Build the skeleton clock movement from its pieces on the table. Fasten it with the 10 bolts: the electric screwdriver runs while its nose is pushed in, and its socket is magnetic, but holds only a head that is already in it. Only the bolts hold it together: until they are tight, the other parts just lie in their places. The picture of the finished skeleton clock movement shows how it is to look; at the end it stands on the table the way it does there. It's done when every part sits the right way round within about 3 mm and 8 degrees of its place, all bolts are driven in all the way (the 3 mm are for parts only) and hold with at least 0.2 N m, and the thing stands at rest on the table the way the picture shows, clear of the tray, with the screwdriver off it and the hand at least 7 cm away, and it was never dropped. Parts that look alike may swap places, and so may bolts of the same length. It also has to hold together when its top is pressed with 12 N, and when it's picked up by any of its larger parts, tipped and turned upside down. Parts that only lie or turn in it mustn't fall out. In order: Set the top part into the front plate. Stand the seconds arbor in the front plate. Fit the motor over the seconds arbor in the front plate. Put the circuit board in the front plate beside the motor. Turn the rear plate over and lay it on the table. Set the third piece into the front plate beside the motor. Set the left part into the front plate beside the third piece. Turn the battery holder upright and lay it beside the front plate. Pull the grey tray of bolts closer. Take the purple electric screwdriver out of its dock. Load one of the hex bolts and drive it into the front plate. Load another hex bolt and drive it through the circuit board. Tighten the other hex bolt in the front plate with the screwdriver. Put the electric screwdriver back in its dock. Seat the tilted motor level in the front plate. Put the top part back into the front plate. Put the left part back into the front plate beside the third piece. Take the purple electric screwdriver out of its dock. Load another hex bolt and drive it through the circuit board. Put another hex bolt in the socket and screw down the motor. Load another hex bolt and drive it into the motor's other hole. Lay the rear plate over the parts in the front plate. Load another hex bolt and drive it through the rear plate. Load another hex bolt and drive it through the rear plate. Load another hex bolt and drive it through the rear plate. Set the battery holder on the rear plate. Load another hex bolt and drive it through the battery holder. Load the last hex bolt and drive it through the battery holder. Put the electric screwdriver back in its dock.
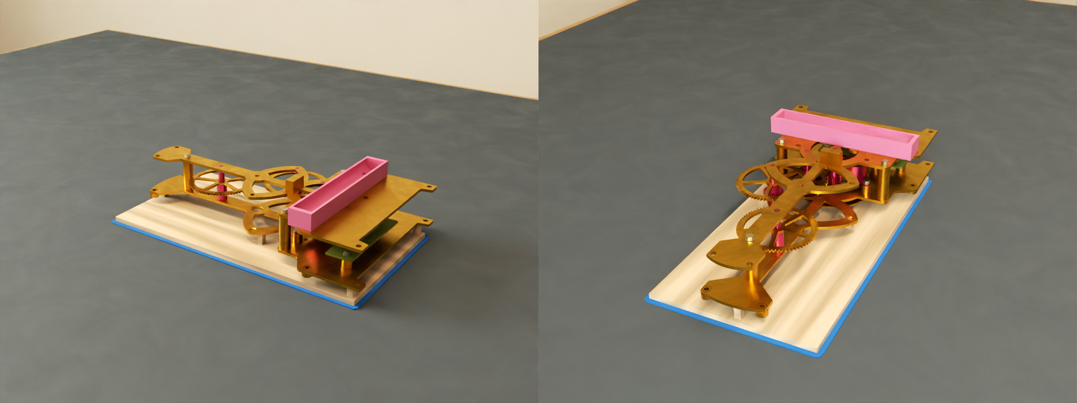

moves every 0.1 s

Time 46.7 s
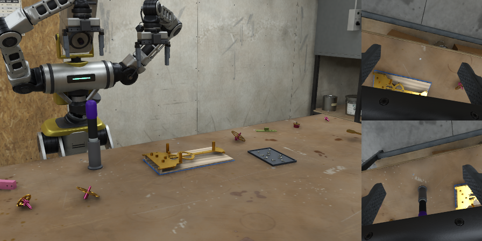C514 R414529588500600500588500548110e352508574 L472542623500600500587500549110e488504691

hold
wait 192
R500496500 L500496500
R500490500e500490500 L500490500e500490500
R500483500e499482499 L500483500e501482500
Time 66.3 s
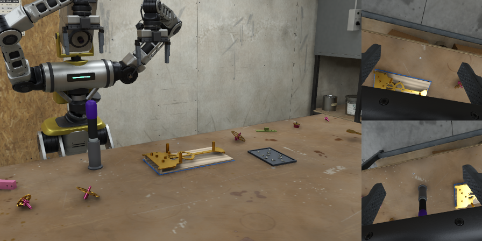C514 R414526588500600500588500548110e352506574 L472539623500600500587500549110e487503691

R500478500e499476499 L500478500e501476500
R500474500e500473499 L500474500e500473500
R500470500e500469499 L500470500e500468500
R500468500e500466498 L500468500e502465500
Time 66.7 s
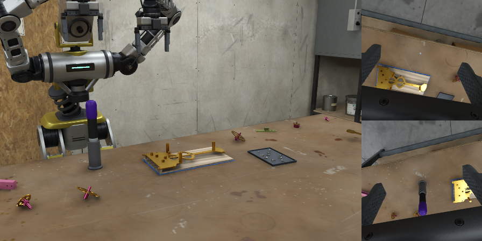C514 R414514588500600500588500548110e352495575 L472527623500600500587500549110e487492691

R500467500e500463496 L500467500e504462500
R500467500e499462493 L500468500e506461501
R500470501e500463490 L500470500e508461501
R501474500e500466487 L500474500e510462501
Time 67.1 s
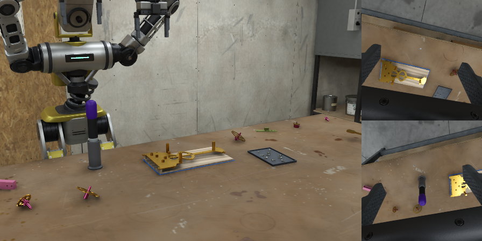C514 R414500588501600500588499548110e351483577 L472513623500600500587500549110e485480691

R501479500e501471485 L500479500e511466502
R500485500e500477484 L500486500e512472502
R500492500e500485485 L500493500e511480501
Re500491489 Le509488501
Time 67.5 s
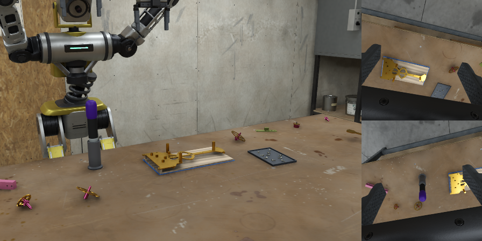C514 R414495588500600500588500548110e352475575 L472508623500600500587500549110e486471691

hold
hold
hold
R500499500
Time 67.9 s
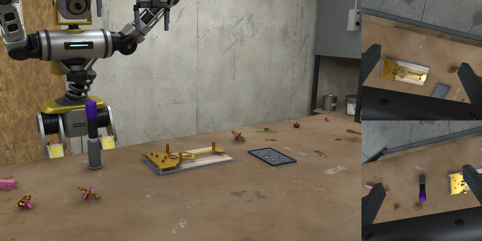C514 R414495588500600500588500548110e352474574 L472508623500600500587500549110e488470691

hold
B506500500
B519500500
B535500500
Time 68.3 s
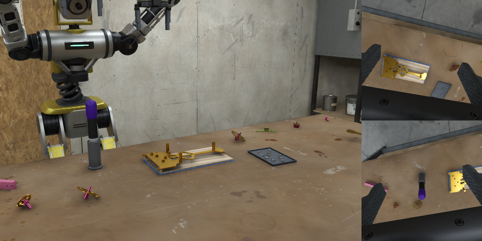C514 R415495586500600500588500548110e353474571 L473508621500600499587500549110e489470689

B547500500
B552500501
B548500501
B538500500
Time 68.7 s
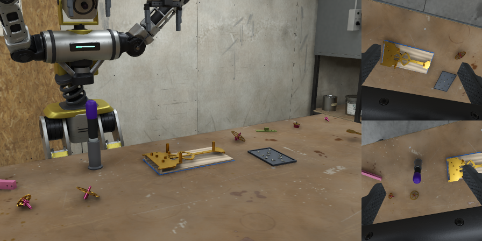C514 R426495566500600500588500548110e364474552 L484508601500600500587500549110e499470670

B523500500
B508500502
R501499504500499500500 L500499505500499500500 B499500511
R506499505500497500500 L503499510500497500500 B497500525
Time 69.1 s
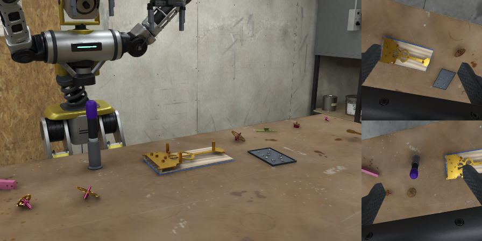C514 R431495563500600501586500551110e368474547 L488508600500600500586500552110e502470667

R513500506500496500500 L507500515500496500500 B499500540
R517500508499495500500 L509501519500495500500 B501500552
R515500509499494500500 L507500520499494500500 B501500562
R512500509500495500500 L504499517500495500500 B500500569
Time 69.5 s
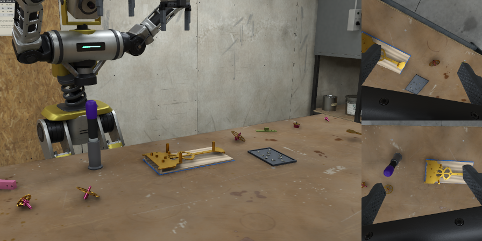C514 R449495574500600500571500571110e388474547 L495508624500600499571501571110e497474689

R509500507500496500500 L502500513500496500500 B500500572
R505500505500497500500 L500500509 B500500572
B501500568
R499500499 L500499499 B500500562
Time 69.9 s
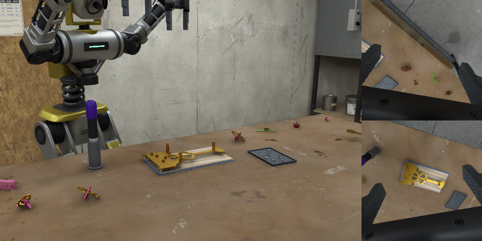C514 R462495587500600500553500585110e410474550 L496508646500600499554501584110e484476714

R497500495500502499500 L500500493501501500500 B500500553
R494500492500504499500 L501500488501503500500 B500500541
R492500488500505500500 L501500484500505500500 B500500527
R491500485500505500500 L502500480500506500500 B500500513
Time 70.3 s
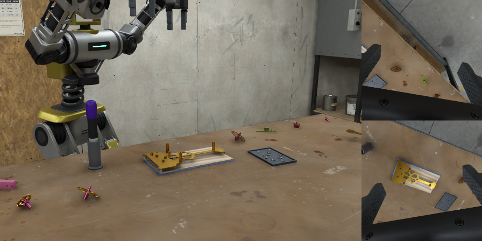C514 R466495593500600500547500588110e420474550 L495508654500600500547500588110e475473721

R490500485501506500500 L502500479500506500500
R491500488501505500500 L502500482500505500500
R494500492500503501500 L501500488500503500500
R497499497 L501500495
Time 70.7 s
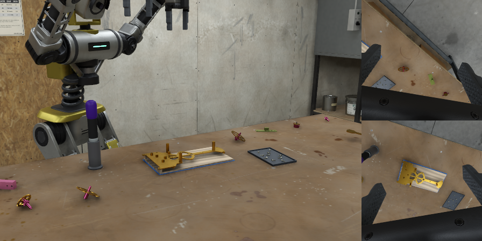C514 R463495588500600500552500585110e416475545 L496508647500600500552500585110e476470715

R499500499500501500500 L501500498
hold
R500500500
hold
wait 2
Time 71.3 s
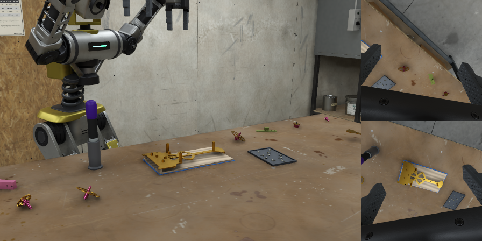C514 R463495588500600500553500585110e416475545 L496508647500600500552500585110e476470714

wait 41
R500501499500501500500
R500502497501504500500
R501504493502507499500e499507492
R502506490503511498500e500512487
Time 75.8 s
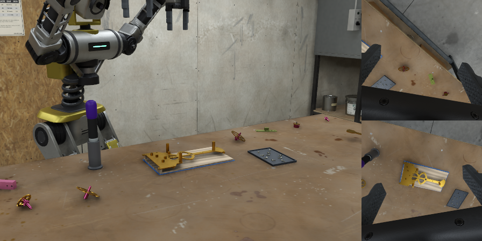C514 R463496586501600502559497581110e416476543 L496508647500600500552500586110e476470714

R502508487504515498500e499515484
R502511483505519498500e496518481
R501513480506522498500e495522478
R501515478507526498500e493525476
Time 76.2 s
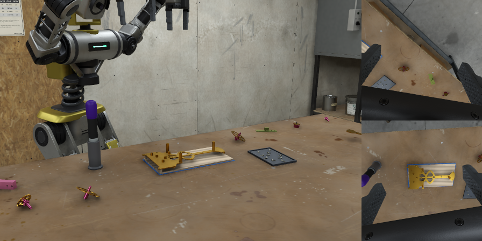C514 R464501578506599509580490559110e414484535 L496508647500600500552500585110e476470714

R501517475508530498500e490528475
R500519472508533498500e487531475
R499521471508535498500e485533476
R497522470509538499500e481534477
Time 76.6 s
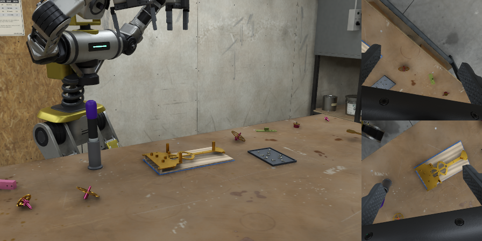C514 R464510566516597516598482510110e409497524 L496508647500600500552500585110e476470714

R495523468510541499500e477535478
R494524466510542499500e474535481
R492525467510543500500e472533484
R489525467509543500500e470531487
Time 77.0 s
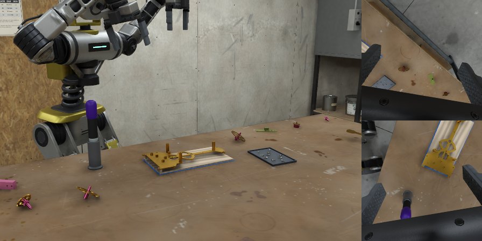C514 R461521552528595517584485447110e398512516 L496508647500600500552500586110e476470714

R487523468508543499500e468527489
R485522470508542499500e467524492 Le501498500
R483521472508540499500e466520495
R483519474507537499500
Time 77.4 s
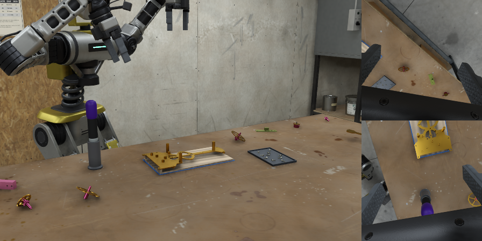C514 R455529540537593509543492410110e383523512 L496508647500600500552500586110e476470714

R483515476505535499500e472512499
R483513479504532499500 Le501495501
R485512482503528499500e477508502
R486509485502523498500
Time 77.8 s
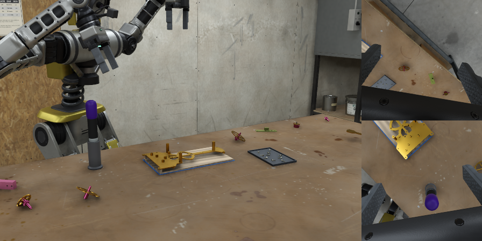C514 R447536530540591495492498400110e371526512 L496508647500600500552500585110e476469714

R488509488502519498500e484508502
R491505491501515498500
R494503494501510499500
R496501497500505500500
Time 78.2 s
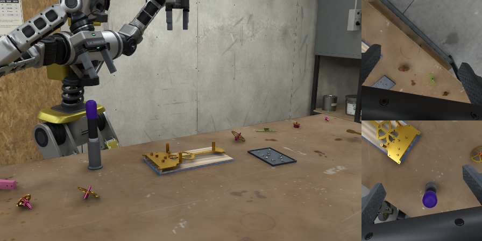C514 R444538526541591488472500404110e365528513 L496508647500600500552500586110e475470714

hold
hold
R500500500500500500500
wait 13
R501504496499497502460
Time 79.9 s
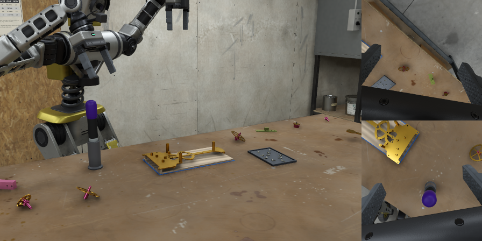C514 R443538526540591488471500404110e364528513 L496508647500600500552500586110e475470714

R501512489498491506460
R501521481496486511460
R502526476494482513460
R502528473494479515460
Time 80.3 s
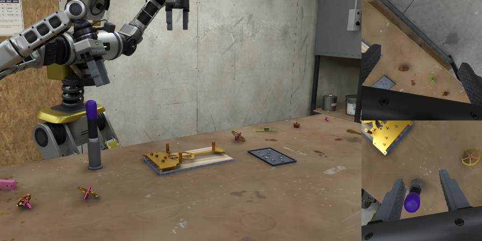C514 R444546519530595489491492401034e367530513 L496508647500600500552500586110e475470714

R501529472493478515500
R502530472493478515500
R502529472494478515500e513500499
R502528472496478515500
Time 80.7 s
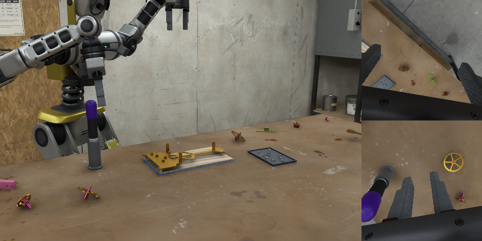C514 R445559507511599488527485405024e372532512 L496508647500600500552500585110e475470714

R501528471498478515500
R500529471500477516500
R500529472501477516500
R501528473501478515500
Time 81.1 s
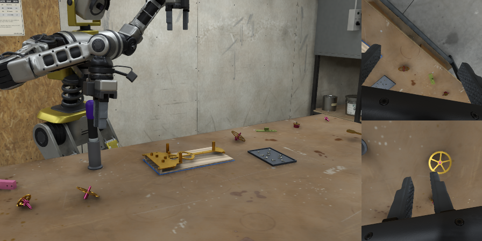C514 R445571495491599488559495420024e381534512 L496508647500600500552500585110e475470714

R501527473501478515500
R501525475501480514500
R501522478501483511500
R500519483501488508500
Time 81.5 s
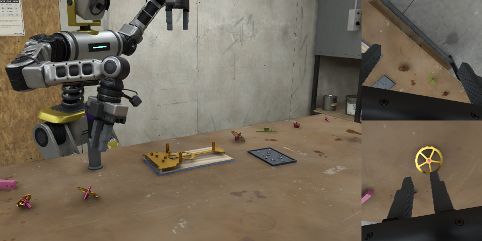C514 R445583484475596485579512440024e391536514 L496508647500600500552500586110e475470714

R498517490500493504500
R497513495
R498506498
R500501500500500500500
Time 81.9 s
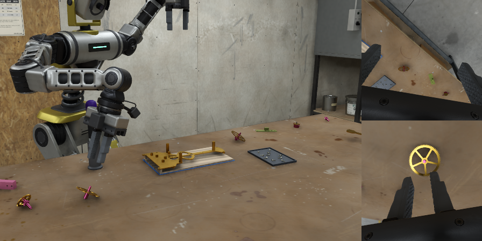C514 R444588481472595484582515445024e392537514 L496508647500600500552500585110e475470714

hold
hold
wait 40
R500500500500500500493
R498509497
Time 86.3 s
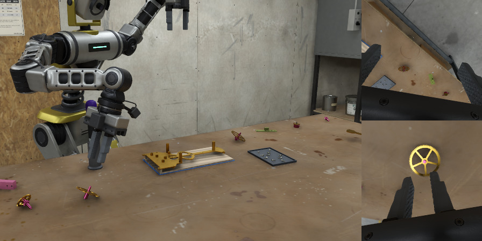C514 R445588481472595484582515445024e392537514 L496508647500600500552500586110e475470714

R495522494501498501500
R494528493502498502500
R495526494502498502500
R496520495501498502500
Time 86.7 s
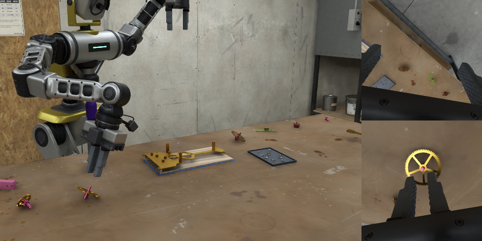C514 R442598478470594486583518448017e393541515 L496508647500600500552500585110e475470714

R496515496
R498509497500499500500
hold
R500500500
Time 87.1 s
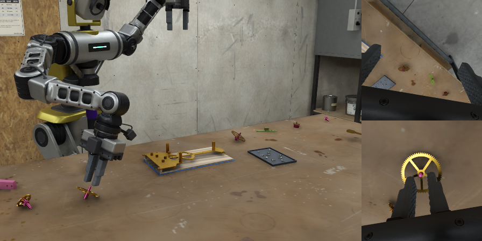C514 R442602477470594485584519449017e393542516 L496508647500600500552500585110e475470714

hold
hold
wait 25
R499502500
R497507499499499500500
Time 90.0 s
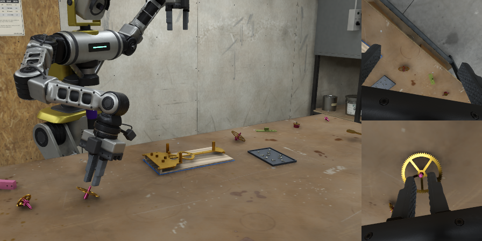C514 R441603477470594485584519449017e393542516 L496508647500600500552500586110e475470714

R496511498
R496510499499499499500
R498507500499499499500
hold
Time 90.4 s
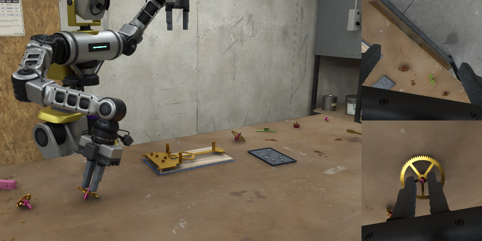C514 R440607477471594483585518450017e391543516 L496508647500600500552500585110e476470714

hold
R500500500500500500483
hold
hold
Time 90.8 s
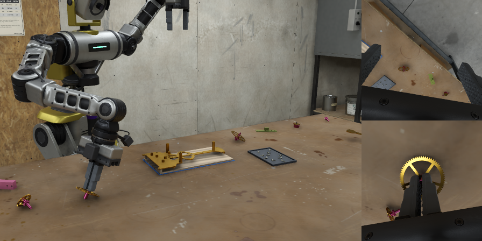C514 R440607477471594483585518450004e391544516 L496508647500600500552500586110e475470714

hold
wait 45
Re500495499
Re501488498
Re501485497
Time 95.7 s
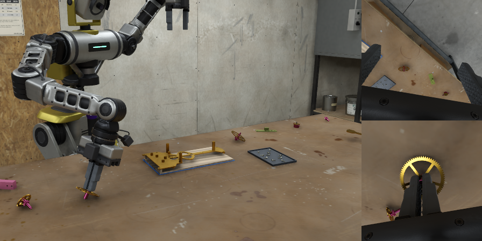C514 R440607477471594483585518450004e391541515 L496508647500600500552500585110e476470714

Re502485497
Re502485498
Re503485498
Re504485499
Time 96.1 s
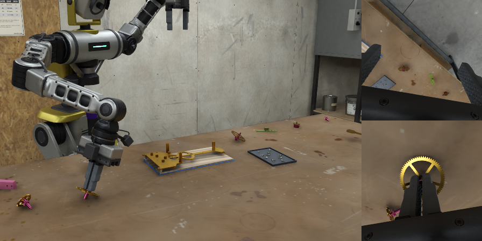C514 R440607477471594483585517450004e393535514 L496508647500600500552500586110e476470714

Re504485499
Re505485500
Re506486500
Re507485501
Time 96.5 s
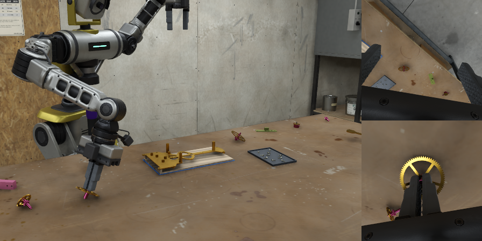C514 R440607477471594483585517450004e395528514 L496508647500600500552500585110e476470714

Re507486501
Re507486502
Le501501500
Re502496500
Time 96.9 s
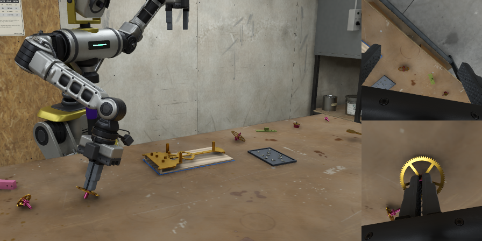C514 R440606477471594483585517450004e397524515 L496508647500600500552500585110e476469714

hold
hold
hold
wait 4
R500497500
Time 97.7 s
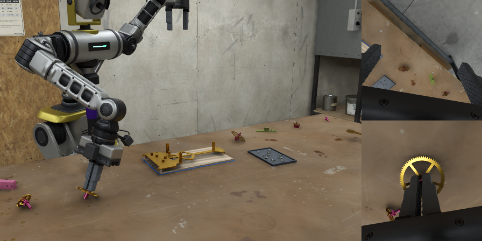C514 R440607477471594483585517450004e398523515 L496508647500600500552500585110e476470714

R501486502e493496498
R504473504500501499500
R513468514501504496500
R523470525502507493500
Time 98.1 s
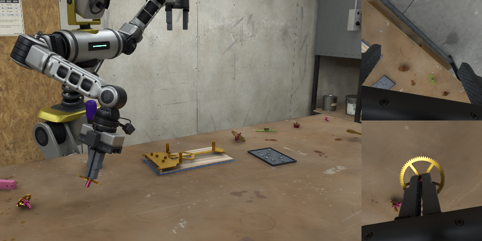C514 R442597480473595484584515448005e395519514 L496508647500600500552500585110e476470714

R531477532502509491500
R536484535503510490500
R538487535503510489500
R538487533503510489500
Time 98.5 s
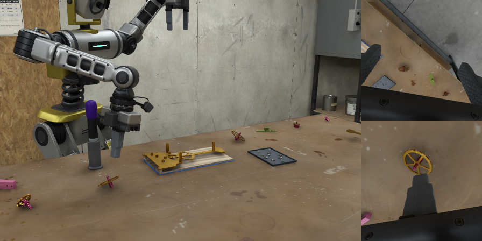C514 R457589494486598490578505437000e397516515 L496508647500600500552500586110e476470714

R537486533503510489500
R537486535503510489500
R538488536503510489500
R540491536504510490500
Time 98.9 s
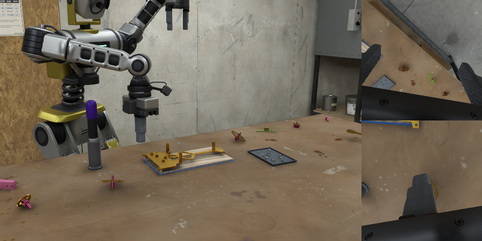C514 R474583509501600496567496426000e402514517 L496508647500600500552500585110e476470714

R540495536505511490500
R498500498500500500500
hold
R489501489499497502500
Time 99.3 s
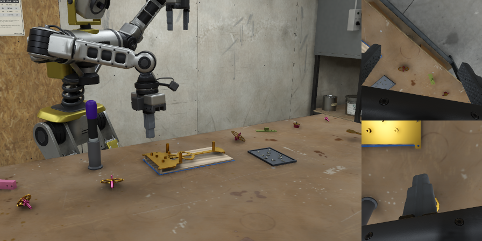C514 R478582513504600497563495423000e404514517 L497508647500600500552500586110e476470714

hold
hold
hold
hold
